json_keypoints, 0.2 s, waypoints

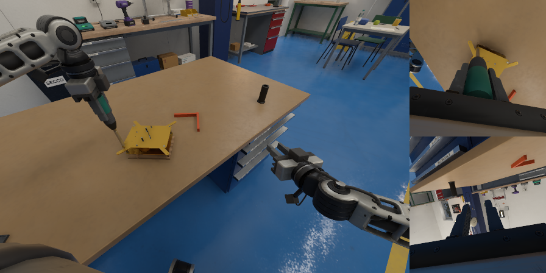R 489 -126 138, 87 38 -32, -39 92 0, 28. L 424 412 229, -1 -1 -100, 92 40 -1, 34. Base. Head 14 45. Camera 119 20 514, 69 17 -71, 24 -97 0
{"right": {"points": [384.5, -170.7, 175.6, 498.4, -147.6, 137.5, 479.6, -103.8, 137.7]}, "left": {"points": [424.6, 413.3, 348.5, 448.9, 423.4, 228.3, 399.1, 401.6, 228.7]}, "base": [0.0, 0.0, 0.000], "head": [0.239, 0.786]}

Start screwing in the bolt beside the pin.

{"right": {"points": [384.2, -172.7, 175.7, 497.9, -148.0, 137.8, 478.5, -104.6, 137.9]}, "left": {"points": [424.7, 412.7, 351.1, 433.8, 414.0, 231.0, 414.1, 410.5, 231.2]}, "base": [-0.3, -0.2, 0.001]}
